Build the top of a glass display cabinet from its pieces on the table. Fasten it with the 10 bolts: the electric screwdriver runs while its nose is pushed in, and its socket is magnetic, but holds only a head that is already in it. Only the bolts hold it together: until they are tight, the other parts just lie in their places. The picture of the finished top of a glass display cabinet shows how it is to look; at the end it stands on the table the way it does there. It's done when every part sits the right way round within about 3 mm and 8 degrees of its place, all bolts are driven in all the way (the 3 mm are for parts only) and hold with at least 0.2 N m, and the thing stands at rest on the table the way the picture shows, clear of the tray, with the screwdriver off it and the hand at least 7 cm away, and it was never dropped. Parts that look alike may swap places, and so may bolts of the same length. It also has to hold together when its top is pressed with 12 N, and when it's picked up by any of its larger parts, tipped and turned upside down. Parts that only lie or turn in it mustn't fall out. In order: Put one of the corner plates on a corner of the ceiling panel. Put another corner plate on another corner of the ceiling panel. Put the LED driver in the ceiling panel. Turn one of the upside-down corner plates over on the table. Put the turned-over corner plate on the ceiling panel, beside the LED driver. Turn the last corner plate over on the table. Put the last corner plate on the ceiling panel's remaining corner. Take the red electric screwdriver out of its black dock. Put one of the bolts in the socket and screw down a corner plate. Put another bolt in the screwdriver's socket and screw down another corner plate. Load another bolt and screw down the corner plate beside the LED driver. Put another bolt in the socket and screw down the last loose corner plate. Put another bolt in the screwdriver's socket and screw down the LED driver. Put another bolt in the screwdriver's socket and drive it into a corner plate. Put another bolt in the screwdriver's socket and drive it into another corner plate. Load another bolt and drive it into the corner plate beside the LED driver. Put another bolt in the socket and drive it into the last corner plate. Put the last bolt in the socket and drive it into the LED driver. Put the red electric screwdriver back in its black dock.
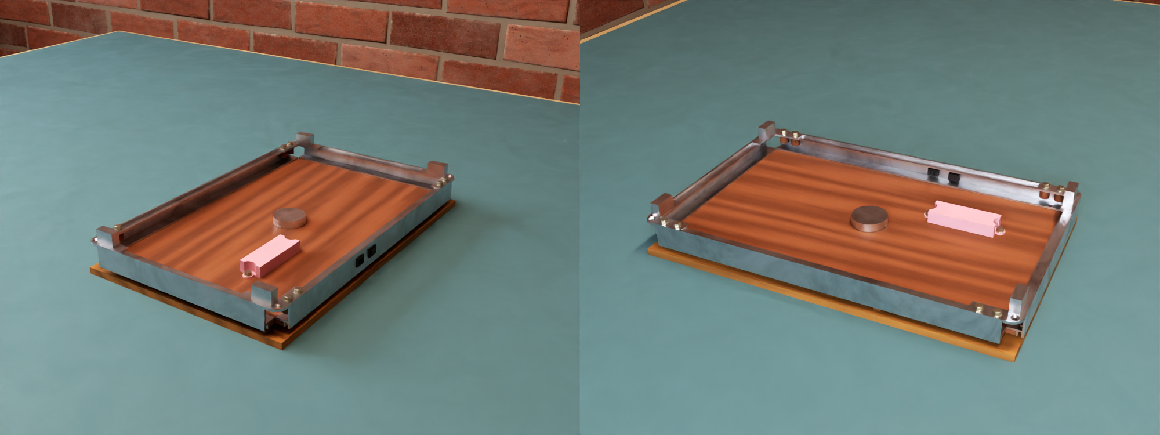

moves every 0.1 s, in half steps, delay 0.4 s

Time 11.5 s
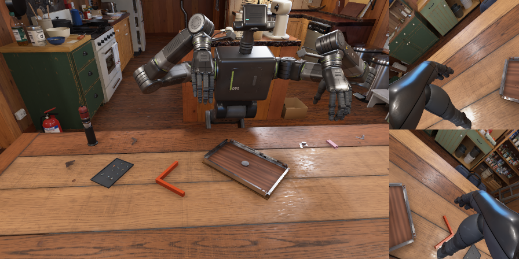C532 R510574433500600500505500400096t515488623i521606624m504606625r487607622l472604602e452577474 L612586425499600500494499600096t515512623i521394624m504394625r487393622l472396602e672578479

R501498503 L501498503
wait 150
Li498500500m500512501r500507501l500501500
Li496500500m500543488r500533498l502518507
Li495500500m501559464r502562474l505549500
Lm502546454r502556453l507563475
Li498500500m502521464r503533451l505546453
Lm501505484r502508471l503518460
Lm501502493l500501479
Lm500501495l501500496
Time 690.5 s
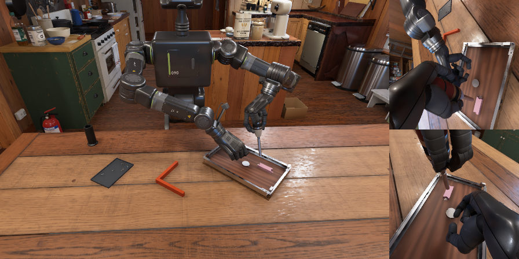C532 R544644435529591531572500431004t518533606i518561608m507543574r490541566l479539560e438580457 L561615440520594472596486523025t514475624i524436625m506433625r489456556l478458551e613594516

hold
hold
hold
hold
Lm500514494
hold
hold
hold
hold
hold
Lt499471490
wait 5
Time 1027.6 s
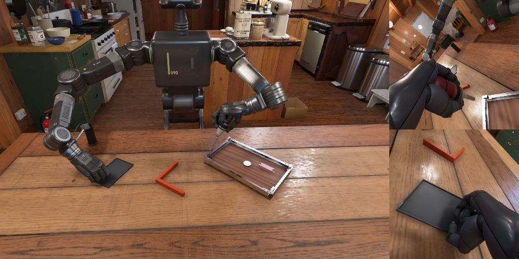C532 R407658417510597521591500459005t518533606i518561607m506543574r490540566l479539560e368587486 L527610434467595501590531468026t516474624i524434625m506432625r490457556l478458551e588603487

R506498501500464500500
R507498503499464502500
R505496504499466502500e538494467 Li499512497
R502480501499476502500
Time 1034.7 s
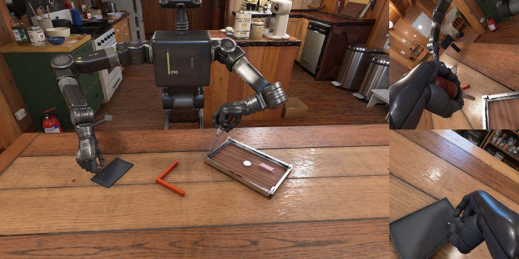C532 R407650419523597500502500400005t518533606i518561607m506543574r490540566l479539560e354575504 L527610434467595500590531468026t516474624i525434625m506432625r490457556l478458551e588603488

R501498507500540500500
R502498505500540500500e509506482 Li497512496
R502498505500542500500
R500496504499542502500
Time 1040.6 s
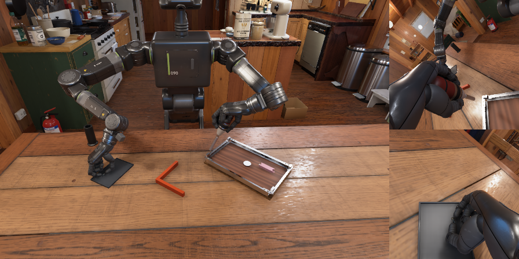C532 R408659419513597481416500446005t518533606i518561607m506543574r490540566l479539560e365588489 L527610434467595500590531468026t515474624i524434626m506432625r490457556l478458551e588603487

hold
Rt499501500i500495500
R499500502t500502500
Rt500503500
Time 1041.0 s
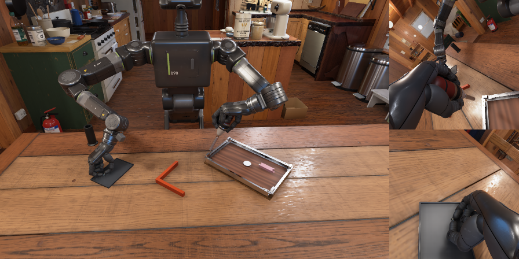C532 R408659419513597481416500446000t518537606i519557608m506543574r490540566l479539560e365588489 L527610434467595500590531468026t515474624i524434626m506432625r490457556l478458551e588603487

Rt500501500
Rt500505497i501494496m500500499r500500499l500500499
Rt501510493i502489492m500500497r500500497l500500497
Rt502515490i503485489
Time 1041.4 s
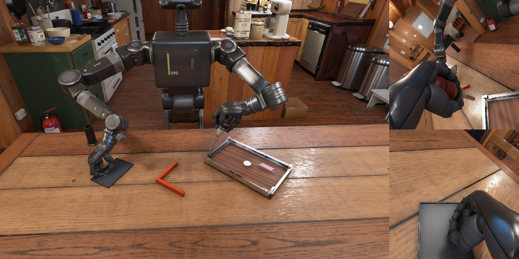C532 R408659419512597481416500446000t517538606i519552608m506543574r490540566l479539560e365588489 L527610434467595500590531468026t515474624i524434626m506432625r490457556l478458551e588603487

R501500503m500500497r500500497 Li498512496
Rt502516490i503485489m500500497r500500497l501501498
Rm500500497l501501498
Rm500500497r500500497l501501498
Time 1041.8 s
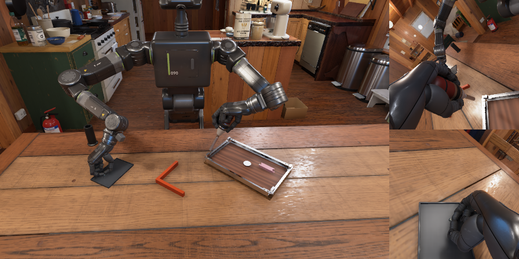C532 R408659419512597480416500446000t518539606i519552608m506543573r490540565l479539559e365588489 L527610434467595500590531468026t515474624i524434626m506432625r490457556l478458551e588603487

Rm500500497r500501497l500500498e513614555
Rm500500497l500500498
R491500505m500500497r500501497l500500498
R487494505499504502500m500500497l500501498
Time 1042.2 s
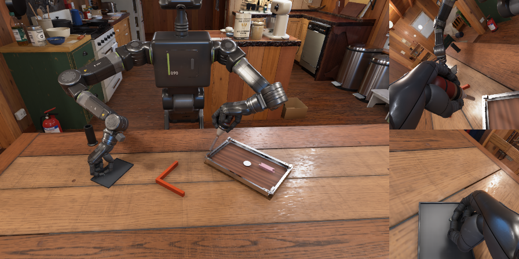C532 R408659419512597480416500446000t518539606i519552608m506544569r490540561l479540556e365588489 L527610434467595500590531468026t515474624i524434625m506432625r490457556l478458551e588603487

R497488501m500501498r500501498 Lt501468488
R502482501m500501498l500501499
R502474501r500501499l500501499
R500468500m500501499r500502499
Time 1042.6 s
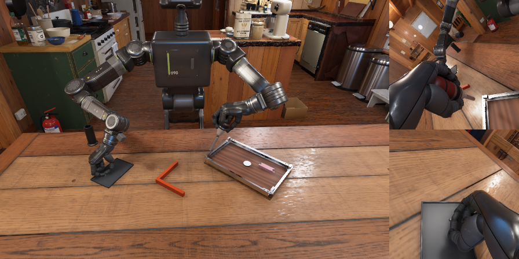C532 R408659419513597481416500446000t517539606i519552608m506544566r490541558l479540553e367602496 L527610434467595500590531468026t515474624i524434625m506432625r490457556l478458551e588603487

R500464500
R499472502
R499484502
R499494502
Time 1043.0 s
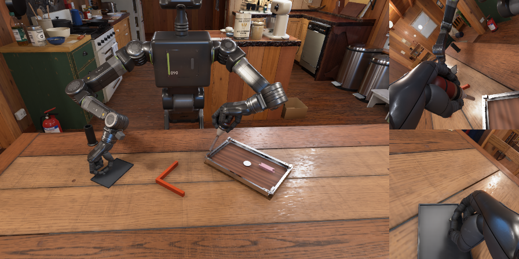C532 R408656419512597480416500446000t517539606i519552608m506545563r490542556l478542551e366601496 L527610434467595501590531468026t515474624i524434625m506432625r490457556l478458551e588603487

hold
hold
hold
hold
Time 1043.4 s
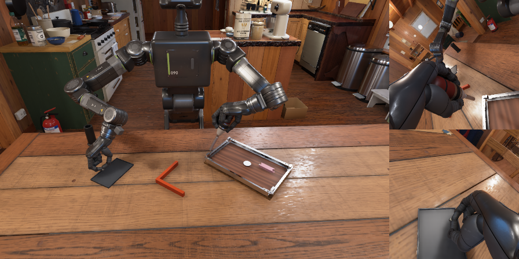C532 R408651419512597480416500446000t517539606i519552608m506545562r490543556l478542551e366600496 L527610434467595500590531468026t515474624i524434625m506432625r490457556l478458551e588603487

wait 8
R501494503498498499500
R501476503496492498500
R502460505492484494500
R510456507489476490500
R520468510488470488500
R529480509487468485500
R531486506486468482500
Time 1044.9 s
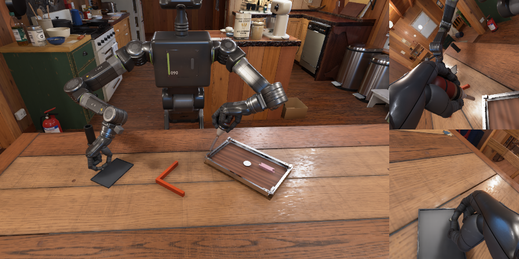C532 R408650419513597480417500445000t517539606i519552608m506545562r490543556l478542551e365599497 L527610434467595501590531468026t515474624i524434625m506432625r490457556l478458551e588603487

R529486505486466482500
R530484508488466483500e479472530
R529484509488466483500
R529484509488466483500
